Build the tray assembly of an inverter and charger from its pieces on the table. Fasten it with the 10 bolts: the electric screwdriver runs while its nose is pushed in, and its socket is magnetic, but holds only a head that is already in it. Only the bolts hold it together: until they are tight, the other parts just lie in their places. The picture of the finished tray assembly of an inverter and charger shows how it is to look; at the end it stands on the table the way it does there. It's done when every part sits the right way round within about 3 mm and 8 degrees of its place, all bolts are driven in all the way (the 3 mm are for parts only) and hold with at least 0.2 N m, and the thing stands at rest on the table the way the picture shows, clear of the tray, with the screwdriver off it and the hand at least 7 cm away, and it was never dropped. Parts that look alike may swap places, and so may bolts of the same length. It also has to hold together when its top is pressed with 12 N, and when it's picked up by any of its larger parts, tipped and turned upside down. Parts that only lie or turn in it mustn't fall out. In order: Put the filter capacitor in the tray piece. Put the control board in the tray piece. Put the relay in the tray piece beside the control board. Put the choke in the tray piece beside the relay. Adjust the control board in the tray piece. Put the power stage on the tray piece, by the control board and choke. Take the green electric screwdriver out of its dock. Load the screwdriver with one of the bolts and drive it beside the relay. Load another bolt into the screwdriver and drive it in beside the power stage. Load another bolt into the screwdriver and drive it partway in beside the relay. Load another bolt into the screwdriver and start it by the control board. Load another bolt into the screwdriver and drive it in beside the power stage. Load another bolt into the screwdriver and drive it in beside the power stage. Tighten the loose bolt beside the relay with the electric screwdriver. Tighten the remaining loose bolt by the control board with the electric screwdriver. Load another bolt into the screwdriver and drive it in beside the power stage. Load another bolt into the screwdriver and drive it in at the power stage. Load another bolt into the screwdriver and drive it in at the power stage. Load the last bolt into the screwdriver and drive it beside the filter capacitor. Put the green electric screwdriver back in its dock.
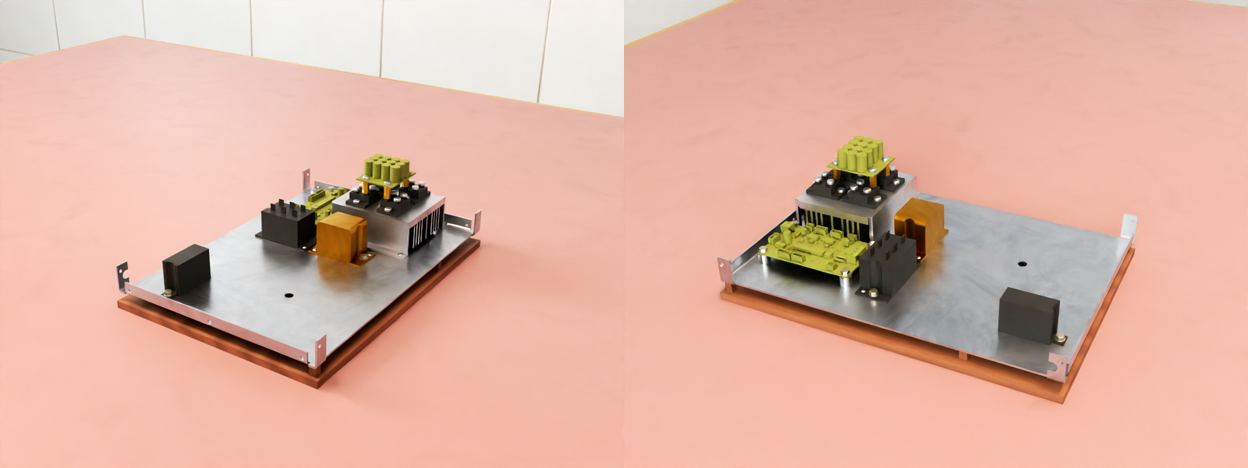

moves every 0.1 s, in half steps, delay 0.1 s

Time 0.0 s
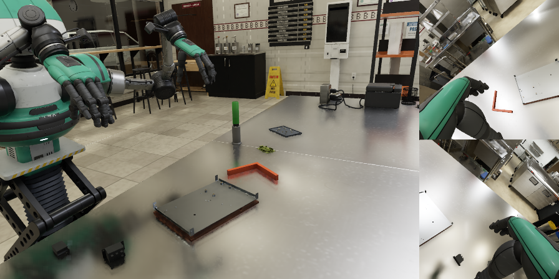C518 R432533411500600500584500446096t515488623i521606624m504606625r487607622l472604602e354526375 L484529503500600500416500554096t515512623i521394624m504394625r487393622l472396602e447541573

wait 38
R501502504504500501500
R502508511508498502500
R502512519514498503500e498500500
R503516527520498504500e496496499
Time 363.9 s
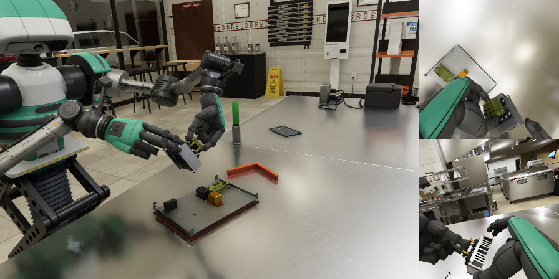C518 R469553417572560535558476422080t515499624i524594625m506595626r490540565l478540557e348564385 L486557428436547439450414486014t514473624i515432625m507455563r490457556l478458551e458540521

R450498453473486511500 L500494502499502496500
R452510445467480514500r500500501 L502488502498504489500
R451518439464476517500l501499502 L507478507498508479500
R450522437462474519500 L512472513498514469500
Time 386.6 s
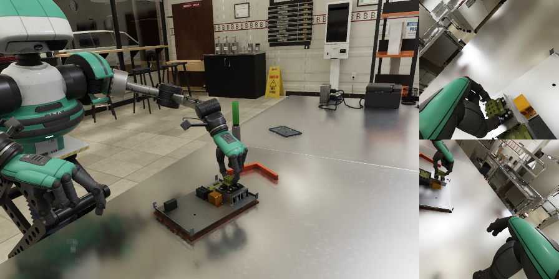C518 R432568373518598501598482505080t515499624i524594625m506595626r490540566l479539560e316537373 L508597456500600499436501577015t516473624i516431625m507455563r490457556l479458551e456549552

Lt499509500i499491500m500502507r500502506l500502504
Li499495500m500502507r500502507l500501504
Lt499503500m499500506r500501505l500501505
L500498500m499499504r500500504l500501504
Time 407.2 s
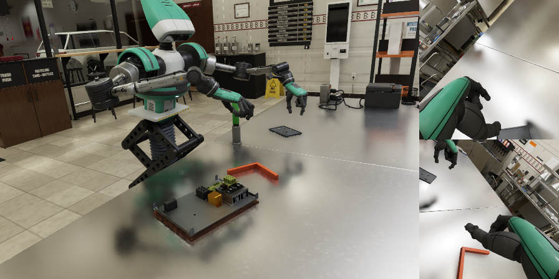C518 R519568512518598501598482505000t574580590i523578607m505586615r487563600l471553585e403537513 L595585595499600498436501577029t515483624i515423625m506456574r490459566l479461560e544546691

Rt494508495i500501498m500498497r500511504l498509503
Rt496503500r500507502l498504501
Rt498502500l499502501
hold
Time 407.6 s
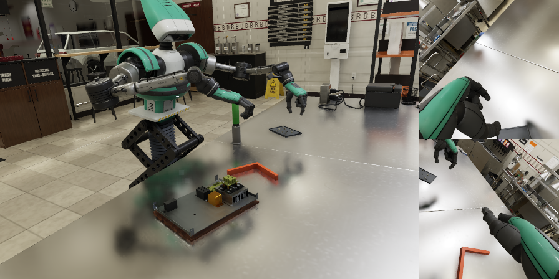C518 R519568512518598501598482505000t565595581i523580605m505584611r487578606l468568591e403537513 L595585595499600498436501577029t515483624i515423625m506456574r490459566l479461560e544546691

hold
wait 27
Re502508500
Re504520503
Re505530505
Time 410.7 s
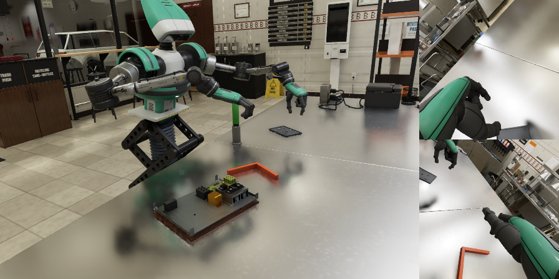C518 R519568512518598501598482505000t565595580i523580605m505584611r487578606l468568591e404539513 L595585595499600498436501577029t515483624i515423625m506456574r490459566l479461560e544546691

Re507532506
Re509536506
Re511538508
hold
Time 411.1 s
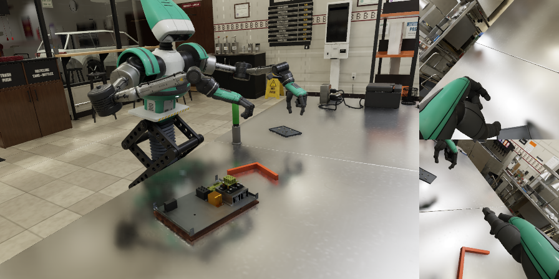C518 R519568512518598501598482505000t565595580i523580605m505584611r487578606l468568591e405546514 L595585595499600498436501577029t515483624i515423625m506456574r490459566l479461560e544546691

hold
hold
hold
hold
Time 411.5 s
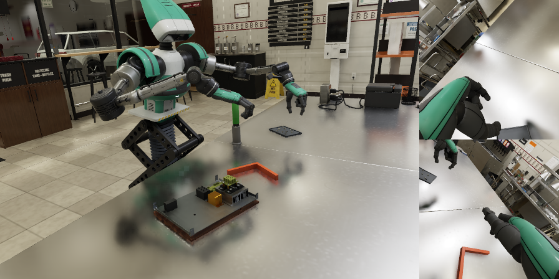C518 R519568512518598501598482505000t565595580i523580605m505584611r487578606l468568591e406547515 L595585595499600498436501577029t515483624i515423625m506456574r490459566l479461560e544546691

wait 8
R499500504502500500500
R502500511508500500500
R504500519518498500500
R508500532530496502500
R510500543542496502500
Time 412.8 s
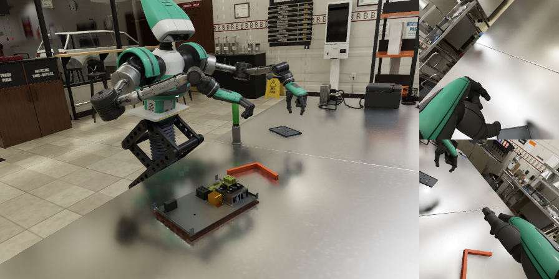C518 R520568517517598514598482504000t565595580i523580605m505584611r487578606l468568591e407548515 L595585595499600498436501577029t515483624i515423625m506456574r490459566l479461560e544546691

R514500552551496502500
R515504558555496501500
R514506562555494501500
R514508562555494503500
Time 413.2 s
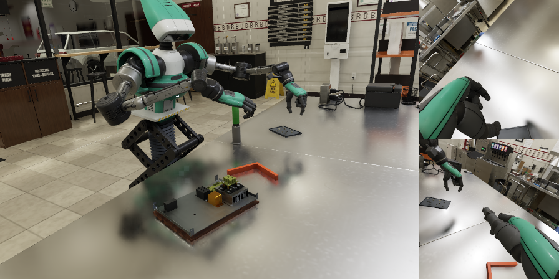C518 R522569528515588545599483501000t565595580i523580605m505584611r487578606l468568591e412554517 L595585595499600498436501577029t515483624i515423625m506456574r490459566l479461560e544546691

R516506562556494503500
R518506561557496501500
R519506559557496501500
R519508559555494501500
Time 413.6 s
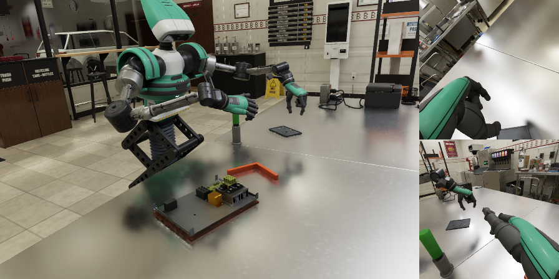C518 R526569544510559580599485498000t565595580i523580605m505584611r487578606l468568591e416563521 L595585595499600498436501577029t515483624i515423625m506456574r490459566l479461560e544546691

R516510560555494503500
R514510564555496503500
R515508566556496503500
R515508566555496501500
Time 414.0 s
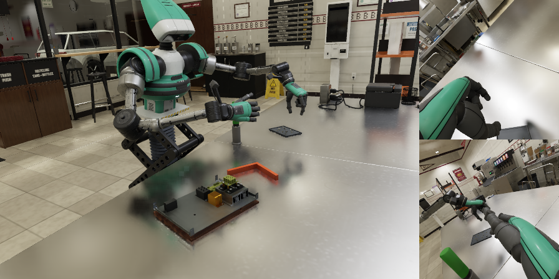C518 R528570556506529596599488497000t565595580i523580605m505584611r487578606l468568591e420574529 L595585595499600498436501577029t515483624i515423625m506456574r490459566l479461560e544546691

R514510560549496502500
R511508547538496502500
R506506532526498501500
R502502519514498501500
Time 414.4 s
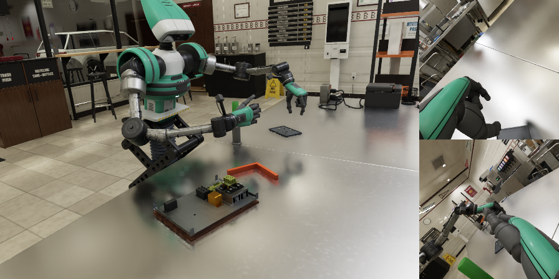C518 R531570568503495600600491497000t565595580i523580605m505584611r487578606l468568591e423582538 L595585595499600498436501577029t515483624i515423625m506456574r490459566l479461560e544546691

R500500508506500499500
hold
R500500500500500500500
hold
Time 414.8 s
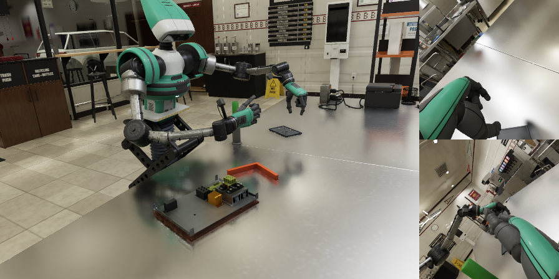C518 R531570569503492600600491497000t565595580i523580605m505584611r487578606l468568591e423583539 L595585595499600498436501577029t515483624i515423625m506456574r490459566l479461560e544546691

hold
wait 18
R498498510
R495498525
R490496547498500502500
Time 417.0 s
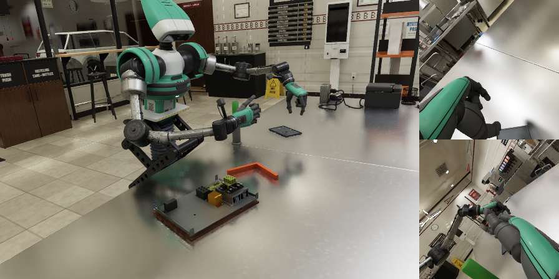C518 R530570572503493600600491497000t565595580i523580605m505584611r487578606l468568591e423583539 L595585595499600498436501577029t515483624i515423625m506456574r490459566l479461560e544546691

R485494566
R483494572498500502500
R486496571498500502500e481504502
R487496563
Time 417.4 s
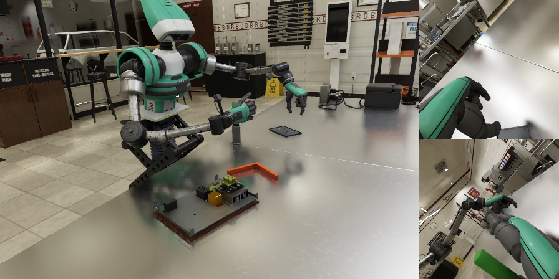C518 R527569587503495600600492497000t565595580i523580605m505584611r487578606l468568591e418585540 L595585595499600498436501577029t515483624i515423625m506456574r490459566l479461560e544546691

R489496555498500500500
R489498547
R488500540
R488502528
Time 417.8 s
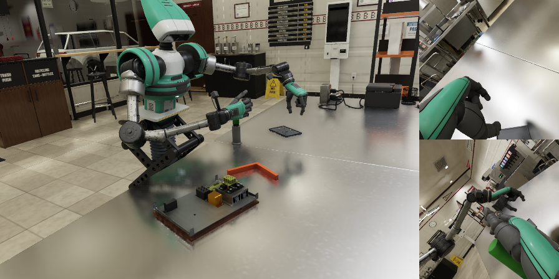C518 R524569596502496600600492497000t565595580i523580605m505584611r487578606l468568591e416586542 L595585595499600498436501577029t515483624i515423625m506456574r490459566l479461560e544546691

R488502520
R489504512
R490506508
R493506505
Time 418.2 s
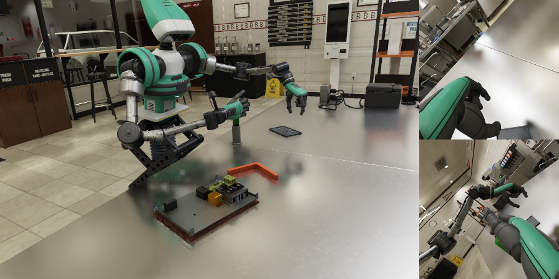C518 R522570598503496600600492497000t565595580i523580605m505584611r487578606l468568591e414586542 L595585595499600498436501577029t515483624i515423625m506456574r490459566l479461560e544546691

R495504503
R497502504
hold
hold
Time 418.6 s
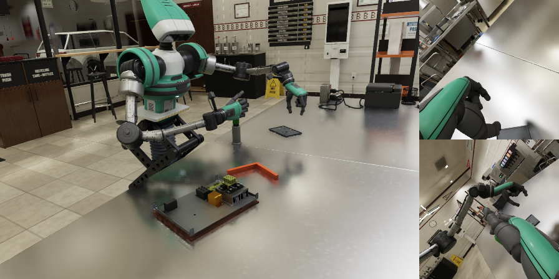C518 R522570599503496600600492497000t565595580i523580605m505584611r487578606l468568591e413586543 L595585595499600498436501577029t515483624i515423625m506456574r490459566l479461560e544546691

R500500500
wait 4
Ri500490495m500489494r500489494l502492495
Ri500487493m500486492r501487492l502490493
Ri499488492m500486492r501487492l502490493
Ri499490491m500488490r501489491l501492492
